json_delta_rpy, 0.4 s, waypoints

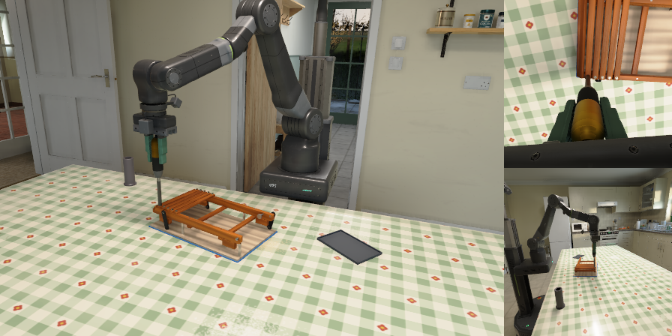R 572 -293 212, -1 0 -100, 9 100 0, 29. Base. Camera 1383 274 504, -90 -32 -31, -34 94 3

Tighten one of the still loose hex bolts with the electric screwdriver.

{"arm": {"position": {"x": 0.2, "y": 0.3, "z": -2.8}, "rotation": {"roll": 0.1, "pitch": -0.4, "yaw": 0.0}, "grip": 0.18}, "base": {"forward": 0.0, "left": -0.1, "turn_left": 0.0}}
